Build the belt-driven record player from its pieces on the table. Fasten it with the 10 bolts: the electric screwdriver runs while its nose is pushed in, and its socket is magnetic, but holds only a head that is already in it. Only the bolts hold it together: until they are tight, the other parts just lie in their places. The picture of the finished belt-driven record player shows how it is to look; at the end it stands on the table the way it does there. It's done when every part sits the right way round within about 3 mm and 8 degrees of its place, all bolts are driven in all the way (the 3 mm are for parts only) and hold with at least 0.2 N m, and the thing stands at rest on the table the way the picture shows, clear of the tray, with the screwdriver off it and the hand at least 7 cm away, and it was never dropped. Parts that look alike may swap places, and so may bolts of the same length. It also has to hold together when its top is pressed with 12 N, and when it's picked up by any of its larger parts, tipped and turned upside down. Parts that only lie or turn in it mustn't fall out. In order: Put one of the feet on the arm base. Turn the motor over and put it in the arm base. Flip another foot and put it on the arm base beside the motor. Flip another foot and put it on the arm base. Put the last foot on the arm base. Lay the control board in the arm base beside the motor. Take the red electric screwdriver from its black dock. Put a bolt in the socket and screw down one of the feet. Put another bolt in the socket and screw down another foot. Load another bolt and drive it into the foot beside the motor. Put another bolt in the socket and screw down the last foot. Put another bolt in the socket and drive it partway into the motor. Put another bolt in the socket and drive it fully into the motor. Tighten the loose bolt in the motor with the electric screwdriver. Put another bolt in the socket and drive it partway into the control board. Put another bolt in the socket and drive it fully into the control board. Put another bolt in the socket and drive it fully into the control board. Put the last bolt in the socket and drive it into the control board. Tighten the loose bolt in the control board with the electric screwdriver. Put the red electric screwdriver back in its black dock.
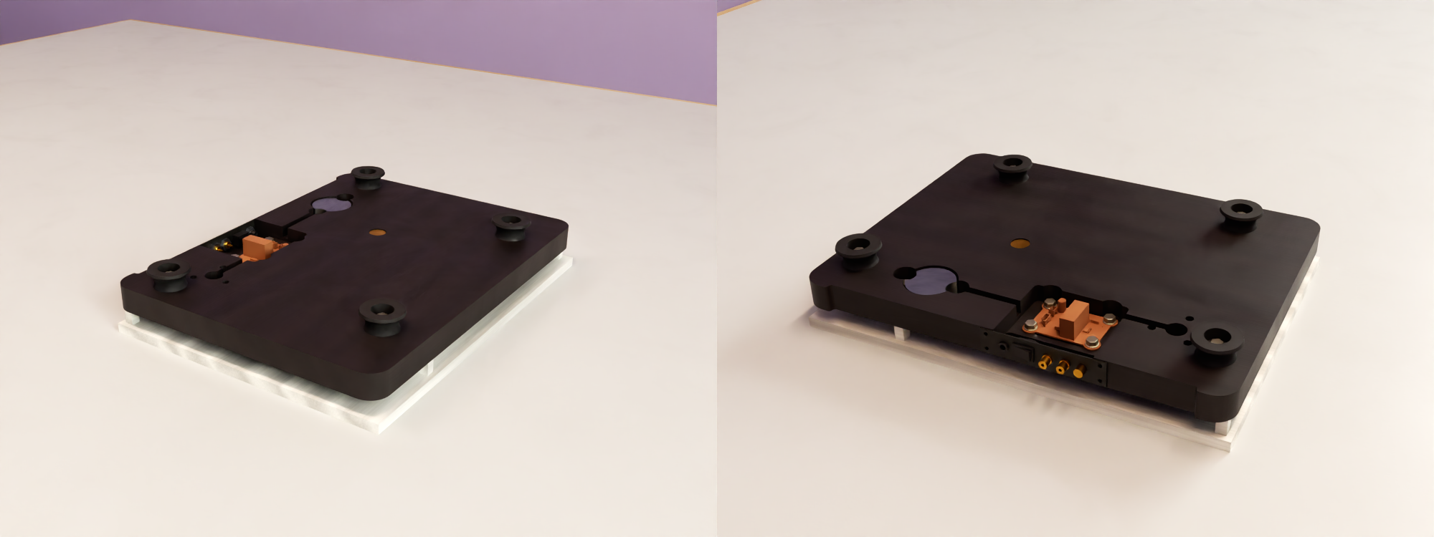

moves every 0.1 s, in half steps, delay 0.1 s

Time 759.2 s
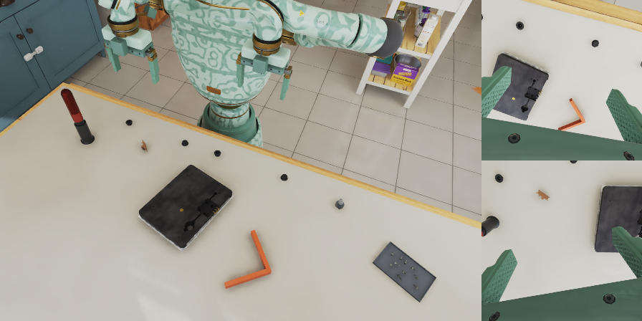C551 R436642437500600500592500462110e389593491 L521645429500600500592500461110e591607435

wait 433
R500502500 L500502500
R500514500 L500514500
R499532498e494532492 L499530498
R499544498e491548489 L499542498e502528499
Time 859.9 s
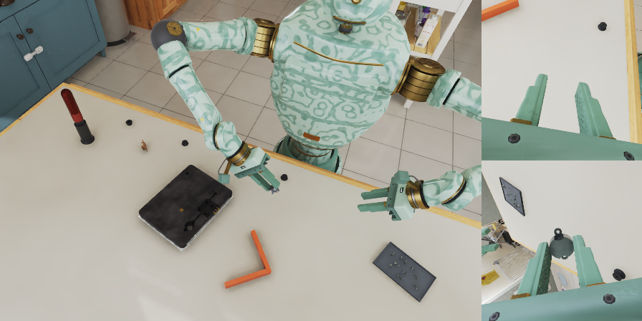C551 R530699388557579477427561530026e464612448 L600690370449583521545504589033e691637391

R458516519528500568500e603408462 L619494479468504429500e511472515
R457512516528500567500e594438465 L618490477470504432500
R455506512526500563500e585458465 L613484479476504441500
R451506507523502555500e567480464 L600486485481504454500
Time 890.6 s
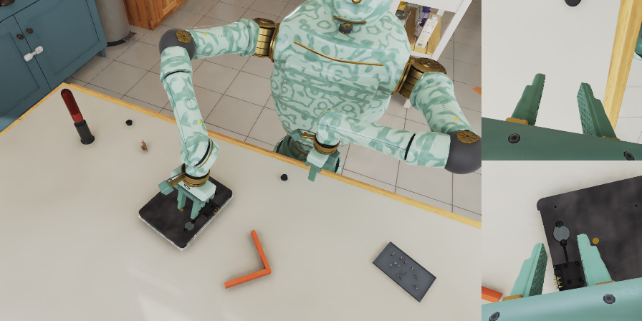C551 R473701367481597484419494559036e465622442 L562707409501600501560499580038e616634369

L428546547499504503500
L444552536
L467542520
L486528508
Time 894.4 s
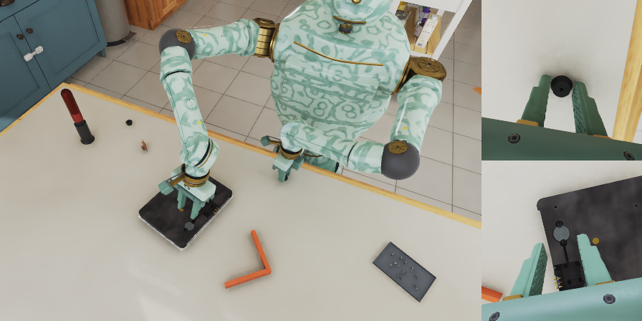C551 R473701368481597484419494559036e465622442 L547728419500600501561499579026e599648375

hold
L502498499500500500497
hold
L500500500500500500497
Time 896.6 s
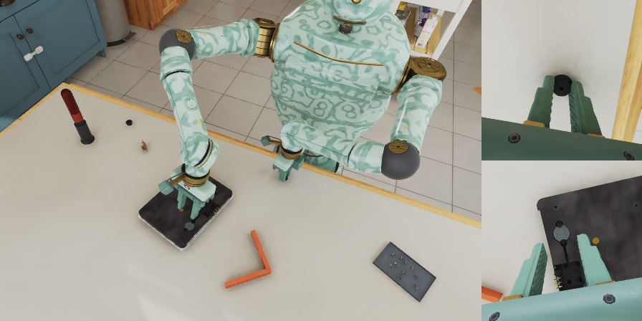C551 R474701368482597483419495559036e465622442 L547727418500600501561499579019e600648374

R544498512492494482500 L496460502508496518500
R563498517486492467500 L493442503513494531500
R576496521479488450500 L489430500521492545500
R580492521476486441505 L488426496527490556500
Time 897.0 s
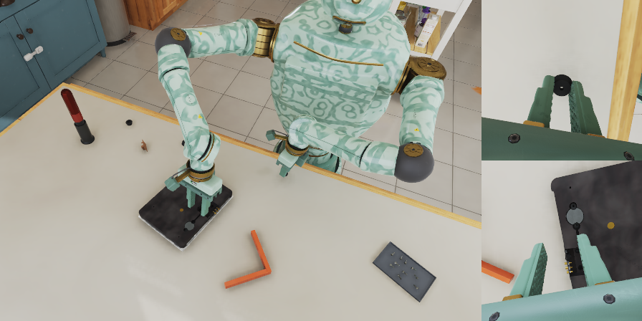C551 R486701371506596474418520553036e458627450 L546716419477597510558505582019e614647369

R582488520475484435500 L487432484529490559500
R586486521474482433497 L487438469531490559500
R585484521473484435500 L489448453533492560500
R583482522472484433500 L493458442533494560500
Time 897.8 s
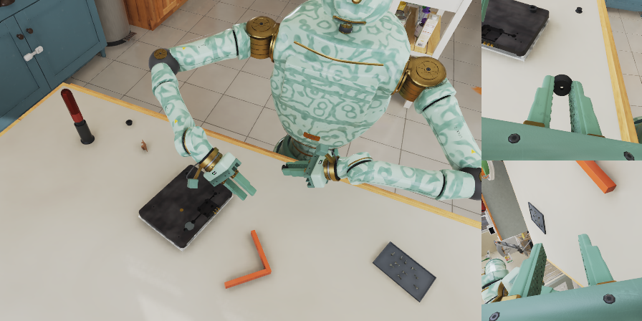C551 R521694380584535458468594515038e450662469 L542695398414534538542505591019e662674379

R567480526477488445500 L501480428529496549500
R562484524482492456500 L503480434523496540500
R546490518489494472500 L504486451515498526500
R526496511 L502494473507498512500
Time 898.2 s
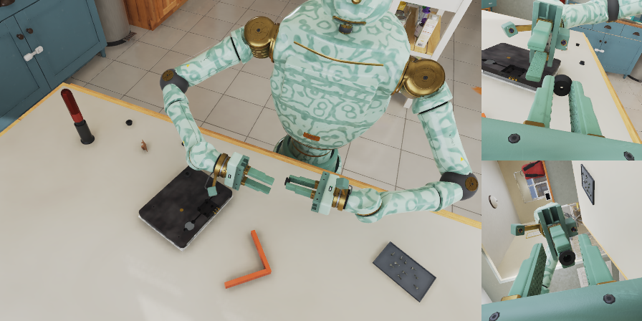C551 R534691385592502462498600501038e456678471 L543691385408502539539501592019e661690388

R514498507 L502498488
R509498505499500498500 L502498495501500502500
hold
hold
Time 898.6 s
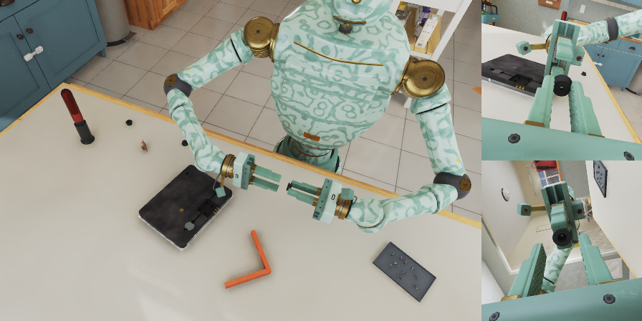C551 R536691386593500462500600500038e456679472 L543691383408500539539501592018e661691389

hold
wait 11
R504500500
R509498496
R518498492
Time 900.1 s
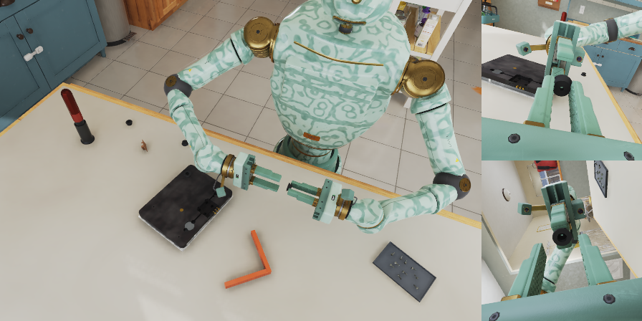C551 R537691385593500462500600500038e457679471 L543691383408500539539501592018e661691389

R528498490
R529500492
R523500493
R513500495
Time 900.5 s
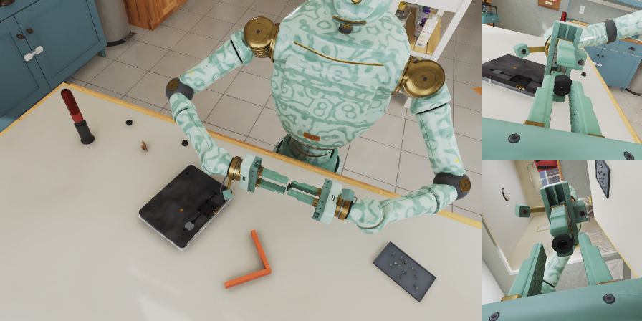C551 R542691383593500462500600500038e459680467 L543691383408500539539501592018e661691389

R508498499
hold
hold
R500500500
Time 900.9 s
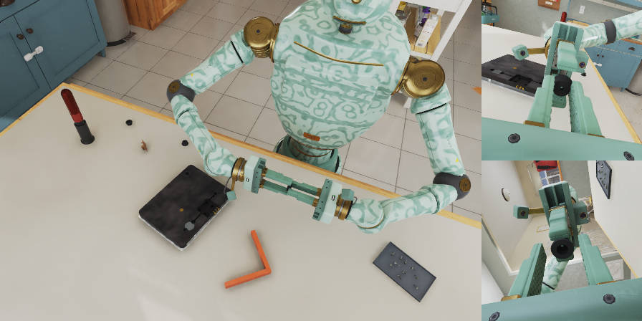C551 R543691383593500462500600500038e459681467 L543691383408500539539501592018e661691389

R500500500500500500497
hold
R501498502500500500497
hold
R500500500500500500497
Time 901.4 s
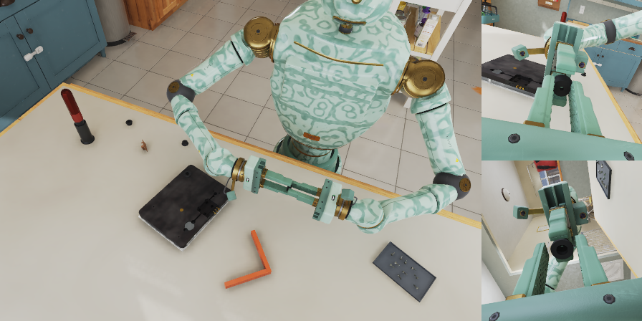C551 R543691383593500462500600500032e459681467 L543691383408500539539501592018e661691389

hold
R501498502500500500497
R501498502
R500500500500500500497
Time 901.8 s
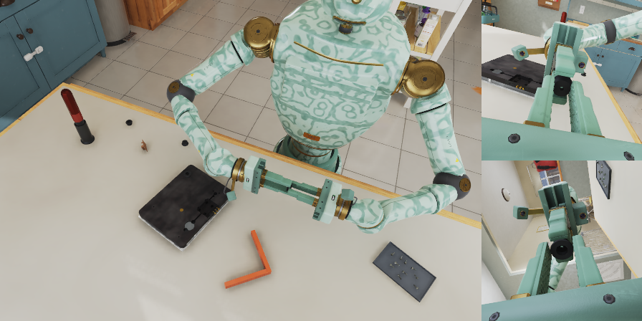C551 R543691383593500462500600500026e459681467 L543691383408500539539501592018e661691389

R500500500
R500498500500500500497
hold
hold
R501498502500500500497
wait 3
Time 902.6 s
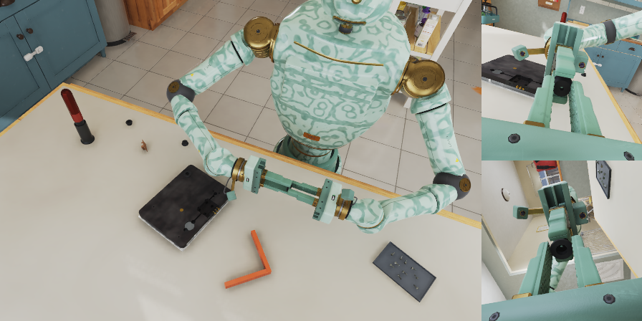C551 R543691383593500462500600500024e459681467 L543691383408500539539501592018e661691389

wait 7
L500500500500500500522
hold
hold
R500500500
hold
hold
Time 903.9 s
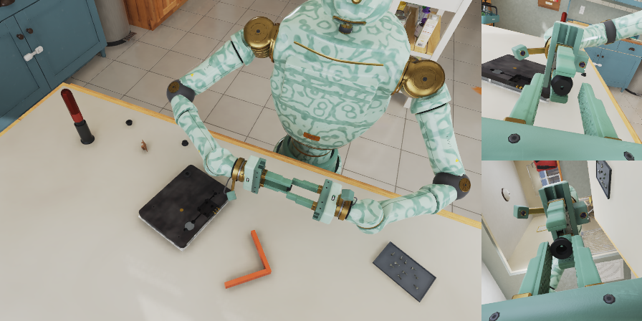C551 R543691382593500462500600500024e459681467 L543691383408500539539501592040e661691389

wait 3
L503500501
L510500498
L524498490
R498500501 L541498485499500498500
R493500499 L562498483497500493500
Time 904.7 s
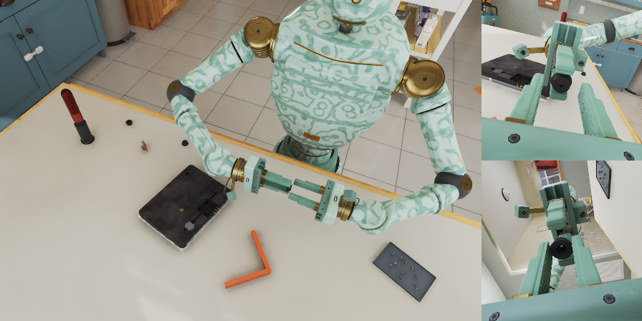C551 R543691382593500463500600500024e459681467 L546691381408500539539501592040e664689390

R480504493500500506500 L581498482491500482500
R457512485502500516500 L595496483483500464500
R434520477507500532500 L603496483477502449500
R418526473512498549500 L609498481470504439500
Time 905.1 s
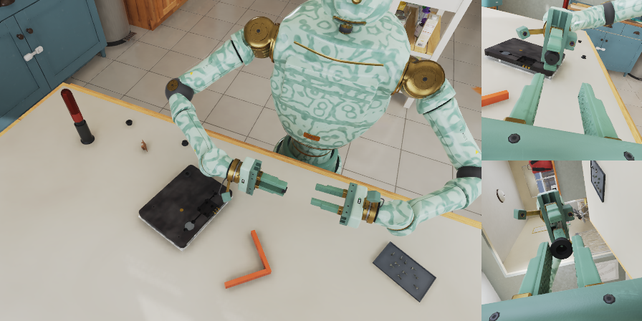C551 R537693380592509463491600502024e456674466 L565691377410521537538502592040e681673389

R406528472514496561500e474396469 L613500479469504435500
R397530471515496567500 L612498478470502432500
R395530472516496569500 L615494479469502431500
R395532470518494570500 L620494476469502431500
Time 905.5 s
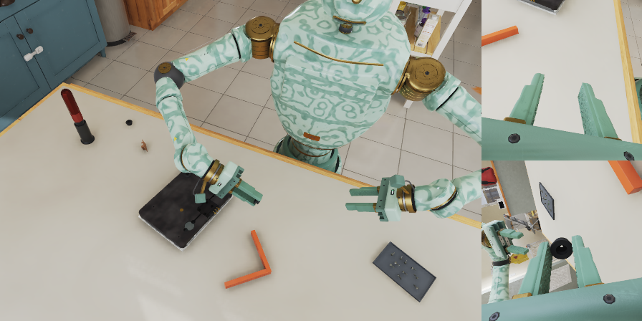C551 R516700374579552468449585511024e452654459 L588690373432567528541503591040e691654391

R395530470520492570500 L622494476469502431500
R395528470522490569500 L621494478471504430500
R393526473522490569500 L619490479472504433500
R393526473522490569500 L613488479476504443500
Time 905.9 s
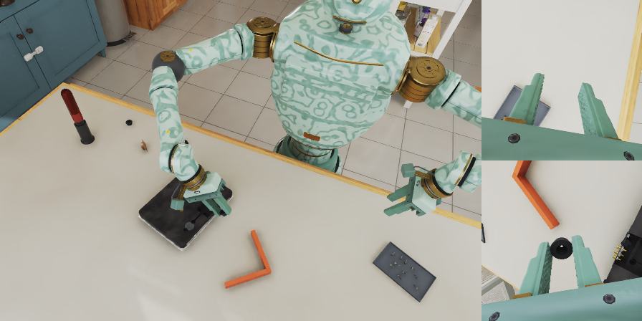C551 R492706367545588482414548517024e459640445 L614689368474596511545502590040e694646394

R399524475522490563500 L595488484482502457500
R408526475519490551500 L563490489492500475500
R424528478513492538500 L534494494
R453524487507494521500 L514498496498502496500
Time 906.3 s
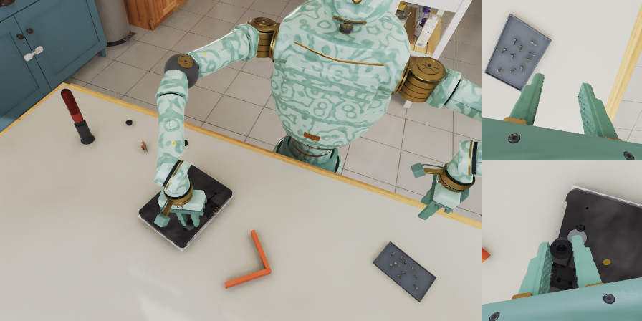C551 R469712362504600499401504514024e472638432 L632687364499600501546500589040e696643397

R480516493 L506498500
R495510498
R502506499501500502500
hold
